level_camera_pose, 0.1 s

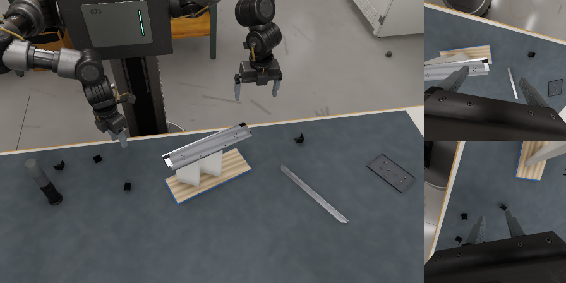R -303 914 725, 11 99 -10, 74 -15 -65, 44. L 143 785 811, 0 100 0, 99 0 15, 110. Base. Camera 1099, 0 78 62, 100 -1 0
R424728431511599490574485435044 L536696453500600500599500515110 B500500500

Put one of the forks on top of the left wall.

R425736425506599492551490415044
